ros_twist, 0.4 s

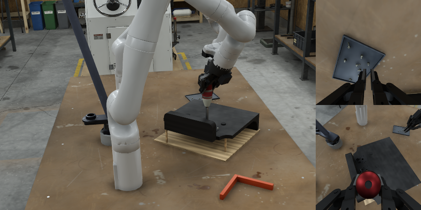R 367 -120 251, -28 50 -82, 88 47 0, 37. L 464 380 46, -24 -21 -95, 64 -77 0, 10. Camera 100 -1606 814, 5 92 -38, 100 -7 -4

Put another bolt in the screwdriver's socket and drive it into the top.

right_twist: {linear: {x: -0.001, y: -0.001, z: 0.004}, angular: {x: 0.00, y: 0.00, z: 0.00}}
right_gripper: {position: 0.027}
left_twist: {linear: {x: 0.000, y: 0.000, z: -0.005}, angular: {x: 0.01, y: 0.00, z: 0.01}}
left_gripper: {position: 0.010}
